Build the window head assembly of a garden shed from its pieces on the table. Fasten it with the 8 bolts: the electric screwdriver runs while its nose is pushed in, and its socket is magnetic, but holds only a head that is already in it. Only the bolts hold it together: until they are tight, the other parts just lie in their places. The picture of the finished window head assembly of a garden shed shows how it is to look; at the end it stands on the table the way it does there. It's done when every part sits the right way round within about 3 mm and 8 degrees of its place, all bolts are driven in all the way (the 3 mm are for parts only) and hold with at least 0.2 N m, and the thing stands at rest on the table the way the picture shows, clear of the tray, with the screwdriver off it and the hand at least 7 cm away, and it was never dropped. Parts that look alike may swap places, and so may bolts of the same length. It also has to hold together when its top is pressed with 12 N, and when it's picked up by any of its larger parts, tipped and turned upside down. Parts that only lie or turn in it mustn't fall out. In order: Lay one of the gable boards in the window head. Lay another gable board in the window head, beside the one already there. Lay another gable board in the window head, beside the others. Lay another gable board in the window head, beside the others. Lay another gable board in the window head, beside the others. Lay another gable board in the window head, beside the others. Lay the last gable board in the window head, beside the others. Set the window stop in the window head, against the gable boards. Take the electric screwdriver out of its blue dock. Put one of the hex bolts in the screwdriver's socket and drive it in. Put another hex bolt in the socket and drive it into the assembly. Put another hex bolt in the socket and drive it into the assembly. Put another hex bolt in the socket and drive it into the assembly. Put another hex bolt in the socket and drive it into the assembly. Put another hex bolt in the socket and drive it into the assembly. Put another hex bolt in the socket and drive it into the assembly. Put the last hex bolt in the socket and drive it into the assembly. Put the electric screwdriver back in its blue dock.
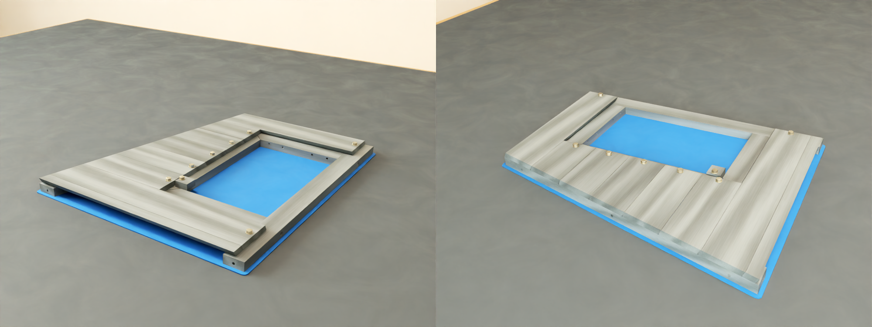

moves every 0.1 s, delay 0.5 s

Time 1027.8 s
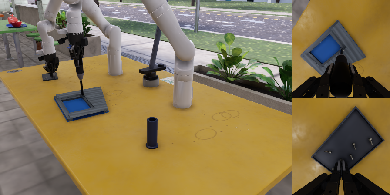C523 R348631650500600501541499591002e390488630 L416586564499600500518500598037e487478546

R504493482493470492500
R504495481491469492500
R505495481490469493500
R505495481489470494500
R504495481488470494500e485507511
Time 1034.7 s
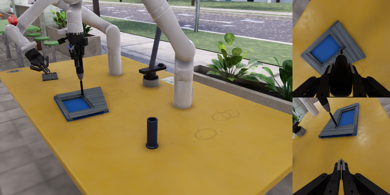C523 R357611605565567465430536438002e360508659 L416586564499600500518500598037e487478546

L501497500
L501497500500499499500
L501496500500498499500
L500495500500498499500
L500493500500498499500
L500492500500498499500
L499493500
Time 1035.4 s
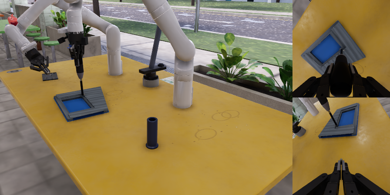C523 R357611605565567465430536438002e360508659 L416586564499600500518500598037e488478546

L499495500
L499493500
L500492500
L500493500
L500497500
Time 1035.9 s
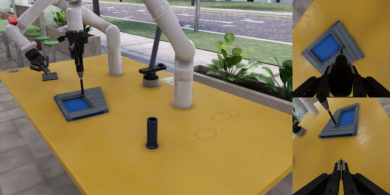C523 R357611605565567465430536438002e360508659 L416583563500600500515500599037e488477546

hold
hold
hold
hold
hold
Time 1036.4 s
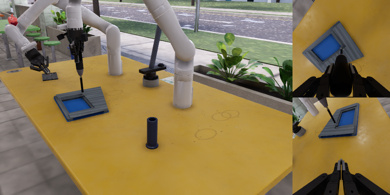C523 R357611605565567465430536438002e360508659 L416581563499600500515500599037e489477546

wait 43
L500496500500499500500
L499489500501498500500
L494483500503496501500
L482482500508488502500
L471487500513481502500
L463491500517476501500
L460492501520473500500
L459492501521473499500
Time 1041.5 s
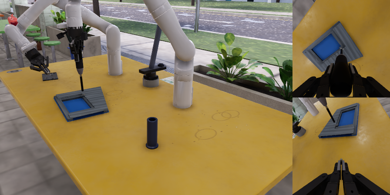C523 R357611605565567465430536438002e360508659 L415577564499600502512498599037e489476545

L458492501521473497500
L458492502522474496500
L458493502522475494500
L460493501522477493500
L464496504520480493500
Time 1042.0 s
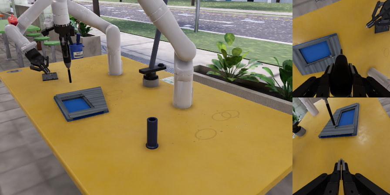C523 R357611605565567465430536438002e360508659 L396572564492595530469469590037e480483536

L472502508515485494500
L480509512510491496500
L488511512505496498500
L494507509502498500500
L499503505
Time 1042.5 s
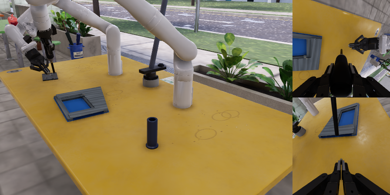C523 R357611605565567465430536438002e360508659 L375569565483580558432448551037e466499524

hold
hold
L500498500
hold
hold
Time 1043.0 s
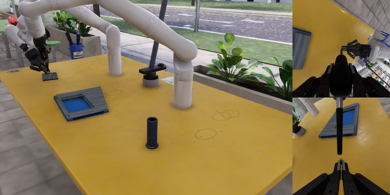C523 R357611605565567465430536438002e360508659 L369573570481575564426447540037e462505524

hold
L500499500501500500500
hold
hold
hold
hold
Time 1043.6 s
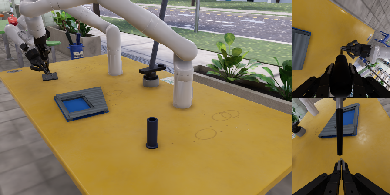C523 R357611605565567465430536438002e360508659 L369573570481575564426447540037e462505524

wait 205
L500501500
L499505500
L499507501
L499506502
R499499500 L499502502
L500501502
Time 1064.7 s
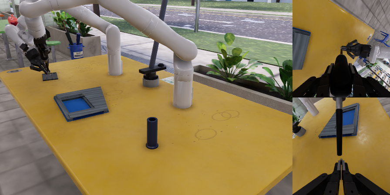C523 R357611605565567465430536438002e360508659 L369573570481574564426447540037e462505524

L500502502
L499502502
hold
L500500501
L500501501
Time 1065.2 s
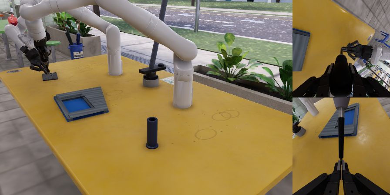C523 R357611605565567465430536438002e360508659 L369576571481574564426447540037e461506524

hold
hold
hold
hold
hold
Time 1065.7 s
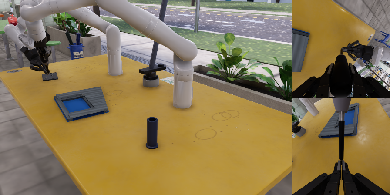C523 R357611605565567465430536438002e360508659 L368577572481574564426446540037e461506524

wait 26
L499499502
hold
L498498503
hold
hold
L499499502501500501500
L499500502500505504500
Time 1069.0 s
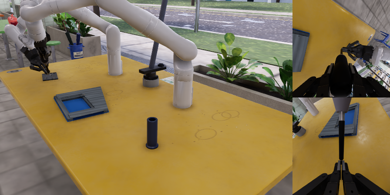C523 R357611605565567465430536438002e360508659 L368577572481574564426447540037e461507525

L500500501498510509500
L501501501497513512500
L500500500497515513500
L500500500497515513500
L500501500497514513500
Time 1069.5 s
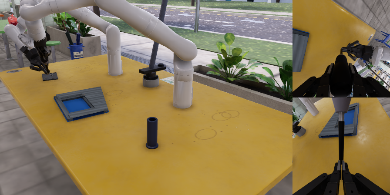C523 R357611605565567465430536438002e360508659 L368577572481575564426446541037e460507525

L500500500497514513500
L500500500496515512500
L500500500496514512500
L500500500497514513500
L500500500497514513500
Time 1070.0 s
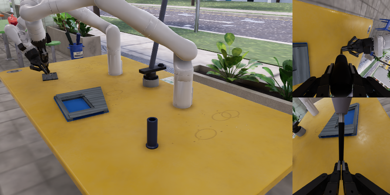C523 R357611605565567465430536438002e360508659 L368577573481574564453436560037e461506523

L499500501496514512500
L499500502496514512500
L500500501496514513500
L500499501497514514500
R501499499 L500498501497514513500
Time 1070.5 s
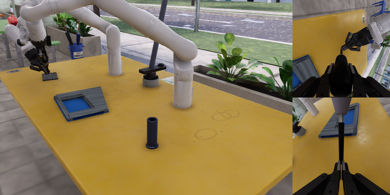C523 R357611605565567465430536438002e360508659 L368577572480574564487433573037e461507521

hold
L499499500501500501500
L499499500501497498500
hold
hold
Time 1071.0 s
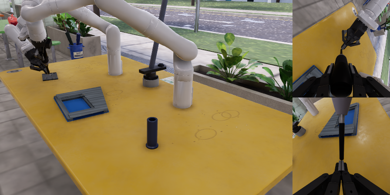C523 R357611605565567465430536438000e360508659 L368578573480575564522440577037e462507520

hold
hold
hold
hold
hold
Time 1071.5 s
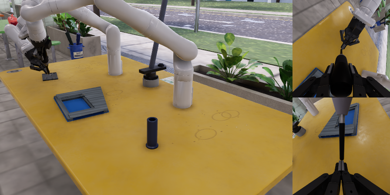C523 R357611605565567465430536438000e360508659 L368578573480575563525441577037e461507520

R501501500500500500514
R501500500500500500505
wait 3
L500498500
L501496499
L502493496
L502492494
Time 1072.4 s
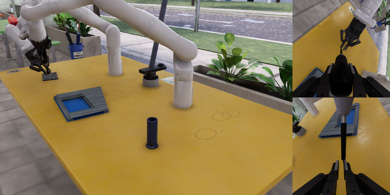C523 R357611605565567465430536438011e360508659 L368578572480575563525442577037e461507520

L501492492
L501494495
L501495497
hold
hold
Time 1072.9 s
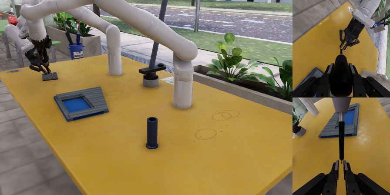C523 R357611605565567465430536438011e360508659 L369576571480575563525441577037e462506519

L500500500
hold
hold
hold
hold
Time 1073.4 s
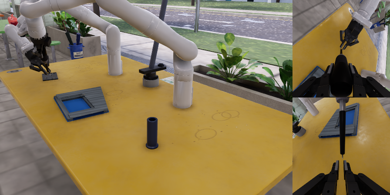C523 R357611605565567465430536438011e360508659 L369574570480575563525441577037e463505519

hold
hold
hold
hold
hold
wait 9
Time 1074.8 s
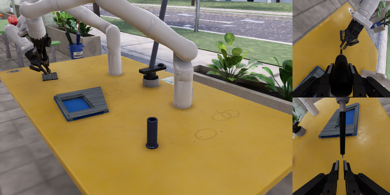C523 R357611605565567465430536438011e360508659 L369574570480575563525441577037e463506519

hold
hold
hold
hold
hold
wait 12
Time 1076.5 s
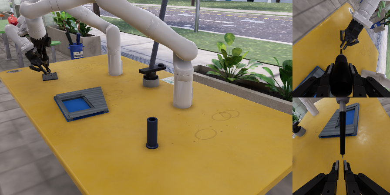C523 R357611605565567465430536438011e360508659 L369574570480575563525441577037e463506519

hold
hold
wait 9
R498498501 L501496498
R494494503 L503491493
R488490508502502500500 L509487488498500499500
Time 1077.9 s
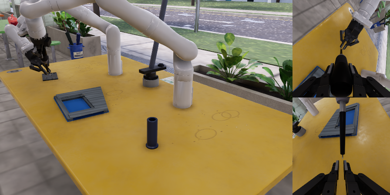C523 R357611605565567465430536438011e360508659 L369574570480575563525441577037e463506519

R484488516507506502500 L520487485494500498500
R485491522513510503500 L533491488489500497500
R491500524518515505500 L543498490484500495500
R497508525522519506500 L548502493482501494500
R499510526522522508500 L550505494481501493500
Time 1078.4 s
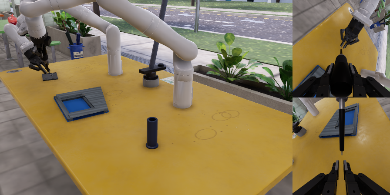C523 R355609607565568465429537439011e360507660 L371571567480576563525442578037e464504518

R499511527521523508500 L550504493480500493500
R500511527520523509500 L550503493480500494500
R500510526519524510500 L549503493481500494500
R499510526517525511500 L547502493482500494500
R499510527516525511500 L540506494484500494500
